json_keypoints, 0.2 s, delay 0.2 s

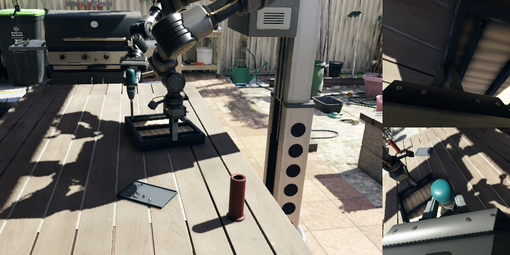R 546 -52 199, 13 77 -63, 99 -17 0, 36. L 384 166 46, 0 0 -100, 25 -97 0, 13. Base. Camera 453 1439 543, -10 -93 -34, -99 10 2
{"right": {"points": [531.0, -143.9, 275.2, 518.5, -47.4, 199.5, 574.1, -56.8, 199.4]}, "left": {"points": [384.3, 166.2, 166.2, 388.0, 149.8, 46.2, 379.6, 182.2, 46.2]}, "base": [0.0, 0.0, 0.000]}

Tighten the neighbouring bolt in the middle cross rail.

{"right": {"points": [529.3, -143.6, 282.0, 535.4, -50.2, 206.3, 555.5, -53.7, 206.3]}, "left": {"points": [384.2, 166.1, 168.0, 386.4, 156.3, 48.0, 381.4, 175.7, 48.0]}}
